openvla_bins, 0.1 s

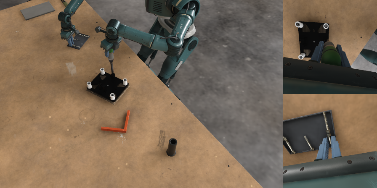R -472 -341 1846, 0 62 78, -35 73 -58, 9. L -174 -226 1506, -19 47 86, 66 -59 47, 33. Base. Camera 1256, 0 -62 -78

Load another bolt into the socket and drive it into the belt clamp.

128 127 129 128 128 128 22 128 128 128 128 128 128 1 128 128 128
